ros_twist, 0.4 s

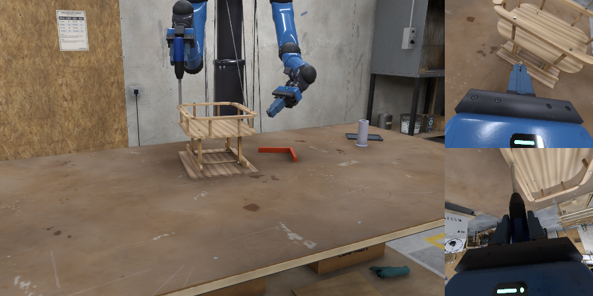R 649 -383 352, 60 -17 -78, 27 96 0, 36. L 717 -65 170, 35 -75 -56, -91 -42 0, 2. Base. Camera 1982 -561 406, -94 23 -26, 24 97 0

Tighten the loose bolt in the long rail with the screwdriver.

right_twist: {linear: {x: -0.002, y: 0.002, z: -0.002}, angular: {x: 0.00, y: 0.00, z: -0.01}}
right_gripper: {position: 0.000}
left_twist: {linear: {x: 0.000, y: 0.000, z: 0.000}, angular: {x: 0.00, y: 0.00, z: 0.00}}
left_gripper: {position: 0.000}
cmd_vel: {linear: {x: 0.000, y: 0.000}, angular: {z: 0.000}}
